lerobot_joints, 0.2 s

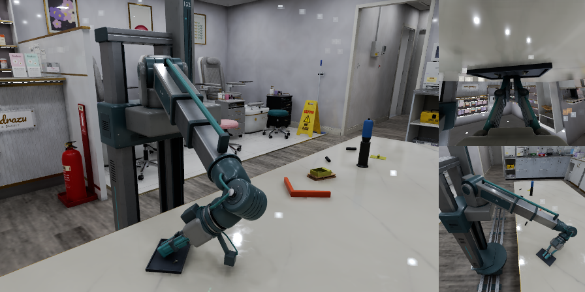R joints 20 71 120 130 -39 -105 -49, 529 -318 22, -66 -40 -63, 52 -85 0, 6. Torso joints 671. Base. Camera 1033 -630 425, -70 66 -27, 69 73 0
{"j1.pos": 19.7, "j2.pos": 70.6, "j3.pos": 119.5, "j4.pos": 129.6, "j5.pos": -38.7, "j6.pos": -104.6, "j7.pos": -49.3, "grip.pos": 7, "t1.pos": 670.8, "forward.pos": 0.0, "left.pos": 0.0, "turn_left.pos": 0.0}

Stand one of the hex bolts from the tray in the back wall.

{"j1.pos": 19.7, "j2.pos": 71.1, "j3.pos": 118.1, "j4.pos": 128.1, "j5.pos": -38.7, "j6.pos": -105.0, "j7.pos": -49.6, "grip.pos": 6, "t1.pos": 670.8, "forward.pos": 0.0, "left.pos": 0.0, "turn_left.pos": 0.0}
